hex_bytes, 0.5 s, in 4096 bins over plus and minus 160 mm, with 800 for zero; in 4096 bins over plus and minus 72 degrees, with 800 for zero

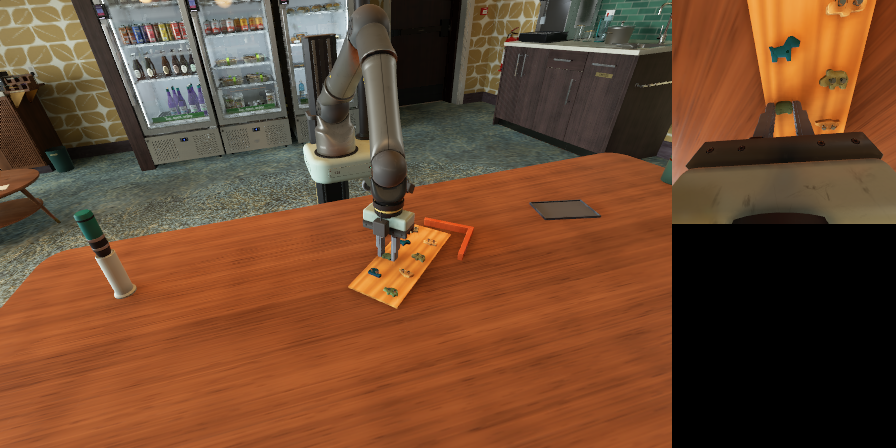R 90 502 658, 0 100 0, 82 0 -58, 25. Base. Camera 522, -4 53 85, 100 8 0

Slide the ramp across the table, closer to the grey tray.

83B9F180280A7F5769D7E800800800
